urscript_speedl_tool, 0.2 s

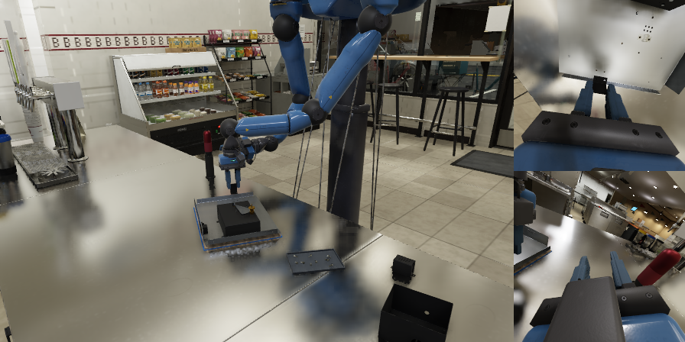R -150 441 1433, -90 2 -44, -37 -58 73, 41. L -106 519 1252, 0 100 1, -96 0 -28, 26. Base. Camera 597, -1 35 94, 100 3 0

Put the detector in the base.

speedl(in_tool([0.000, 0.000, 0.000, 0.00, 0.00, 0.00]), a=5) # right
rq_move(145) # right
speedl(in_tool([0.003, 0.000, 0.014, 0.00, 0.00, 0.00]), a=5) # left
rq_move(255) # left
set_base([0.000, 0.000, 0.00])
